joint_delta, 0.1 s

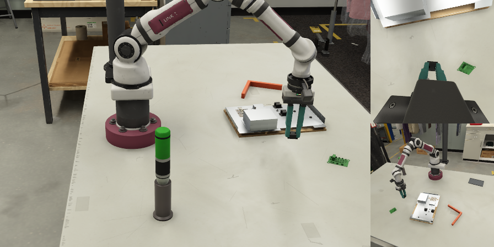R joints 17 48 82 -17 58 -112, 453 -146 831, -1 -1 -100, 98 -18 0, 17. Camera 1 -1324 1496, 11 88 -47, 99 -11 2

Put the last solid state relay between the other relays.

R441507485504507517493
